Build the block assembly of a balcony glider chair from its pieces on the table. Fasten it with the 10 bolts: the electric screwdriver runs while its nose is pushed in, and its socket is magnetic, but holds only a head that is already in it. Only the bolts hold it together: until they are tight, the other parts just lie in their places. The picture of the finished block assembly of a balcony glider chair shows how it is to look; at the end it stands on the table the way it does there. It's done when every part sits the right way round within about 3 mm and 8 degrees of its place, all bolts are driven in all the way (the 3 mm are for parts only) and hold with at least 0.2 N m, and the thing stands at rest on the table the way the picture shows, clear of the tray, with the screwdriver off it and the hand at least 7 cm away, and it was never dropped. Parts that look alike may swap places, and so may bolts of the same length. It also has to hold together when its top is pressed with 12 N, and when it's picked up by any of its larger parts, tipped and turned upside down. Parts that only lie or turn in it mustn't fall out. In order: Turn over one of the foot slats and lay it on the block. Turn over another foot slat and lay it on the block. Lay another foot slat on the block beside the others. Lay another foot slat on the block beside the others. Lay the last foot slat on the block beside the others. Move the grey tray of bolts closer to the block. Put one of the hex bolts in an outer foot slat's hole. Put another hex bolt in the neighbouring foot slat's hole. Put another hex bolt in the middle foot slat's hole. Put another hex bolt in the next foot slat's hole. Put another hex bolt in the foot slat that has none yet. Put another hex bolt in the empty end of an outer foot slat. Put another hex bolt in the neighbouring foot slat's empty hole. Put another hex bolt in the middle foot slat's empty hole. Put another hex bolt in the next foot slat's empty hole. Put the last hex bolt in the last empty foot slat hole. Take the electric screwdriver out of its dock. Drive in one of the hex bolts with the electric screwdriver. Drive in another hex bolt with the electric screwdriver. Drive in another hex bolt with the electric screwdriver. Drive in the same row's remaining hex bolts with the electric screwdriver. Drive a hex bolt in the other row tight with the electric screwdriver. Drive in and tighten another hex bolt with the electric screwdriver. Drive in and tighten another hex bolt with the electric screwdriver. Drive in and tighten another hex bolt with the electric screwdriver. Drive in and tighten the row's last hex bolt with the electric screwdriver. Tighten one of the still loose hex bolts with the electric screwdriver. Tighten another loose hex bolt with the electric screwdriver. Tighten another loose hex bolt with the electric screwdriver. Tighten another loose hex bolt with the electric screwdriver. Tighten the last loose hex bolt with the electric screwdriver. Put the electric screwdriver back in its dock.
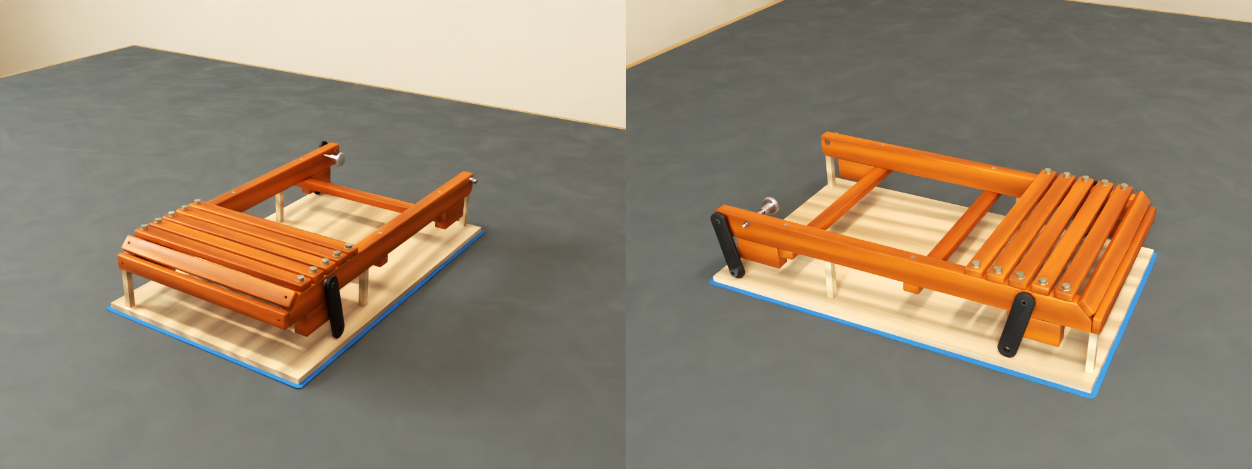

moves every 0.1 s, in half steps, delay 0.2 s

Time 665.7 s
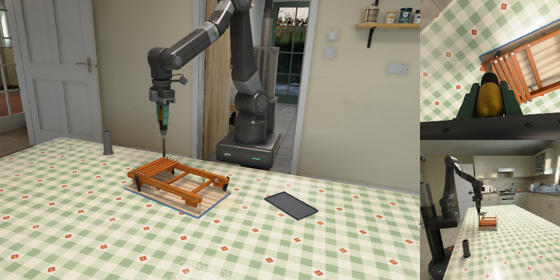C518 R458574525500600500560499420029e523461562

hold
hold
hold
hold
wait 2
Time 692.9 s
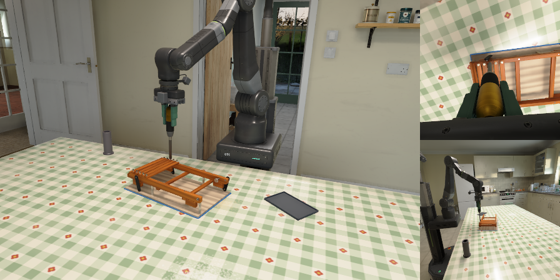C518 R465574520500600499582499442029e527460562

R502502500
R502504500
R502508500
R500510500
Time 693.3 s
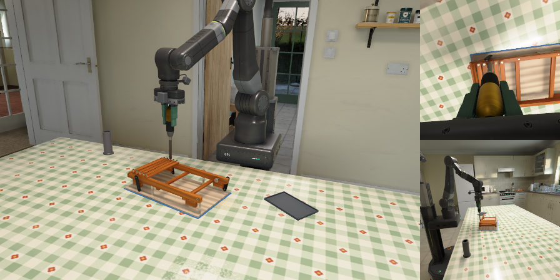C518 R465574520500600499582499442029e527460562

hold
hold
R502506500
hold
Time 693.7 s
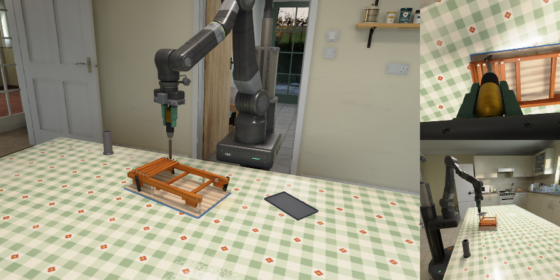C518 R465575520501600499582499442029e526460561

hold
hold
hold
hold
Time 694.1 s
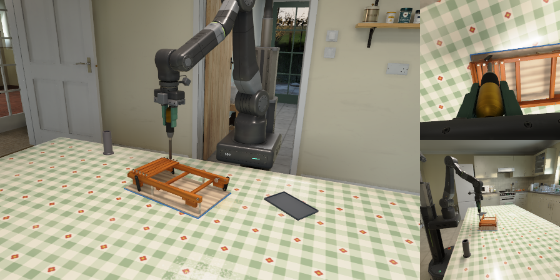C518 R465575520500600499582499442029e526460562

hold
hold
hold
hold
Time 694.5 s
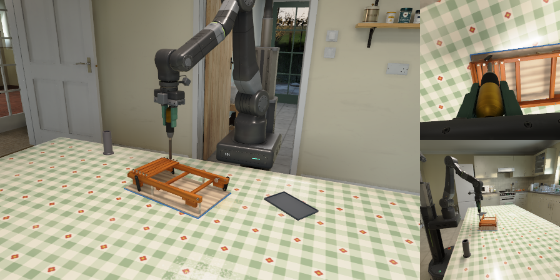C518 R465575520501600499582499442029e526460561

hold
hold
hold
hold
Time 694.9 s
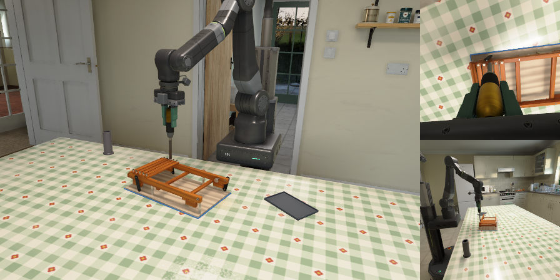C518 R465575520501600499582499442029e526460561

hold
hold
hold
hold
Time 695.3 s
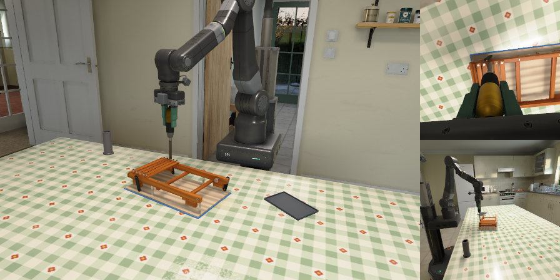C518 R465575520501600499582499442029e526460561

R500498500
R502490500
R504484500
R504476496
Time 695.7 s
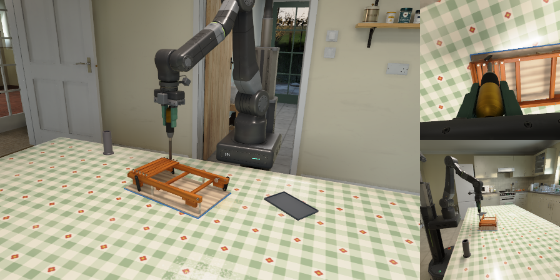C518 R465575520501600499582499442029e526460562

R507480493
R507492491
hold
R502498498
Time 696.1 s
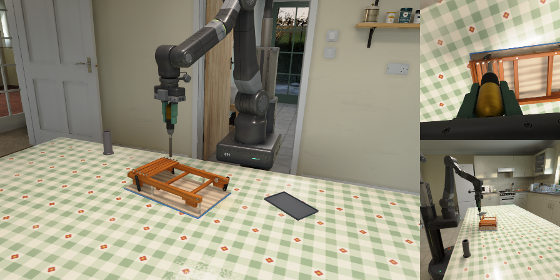C518 R466572519500600499582499442029e528460563

hold
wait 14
R502498500500498500500
R504498500500494500500
R506498501500488500500
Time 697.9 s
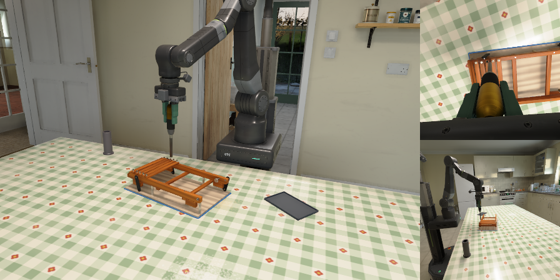C518 R466572518501600499582499442029e528460563

R508500501500480500500
R510500499500476500500
R510500499500476500500
R508500501500478500500
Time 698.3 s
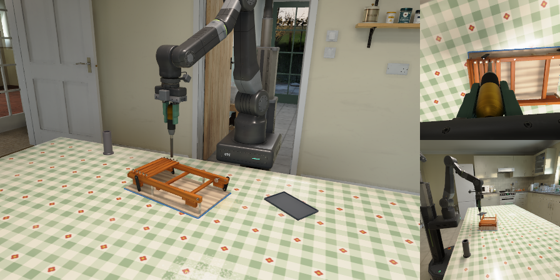C518 R467572518501600499586499450029e528460563

R504500500500486500500
R502500500
R502500500
hold
